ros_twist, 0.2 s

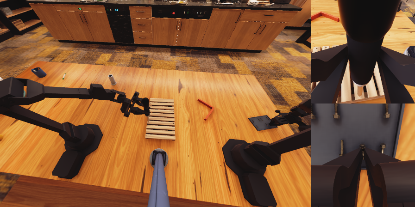R 288 -730 15, 0 0 -100, 32 -95 0, 2. L 208 85 180, -14 -92 -36, -99 15 0, 29. Camera -87 8 659, 58 6 -81, 11 -99 0

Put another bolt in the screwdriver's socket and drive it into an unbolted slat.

right_twist: {linear: {x: 0.000, y: 0.000, z: 0.000}, angular: {x: 0.00, y: 0.00, z: 0.00}}
right_gripper: {position: 0.000}
left_twist: {linear: {x: -0.001, y: 0.001, z: -0.010}, angular: {x: 0.00, y: 0.00, z: 0.00}}
left_gripper: {position: 0.024}
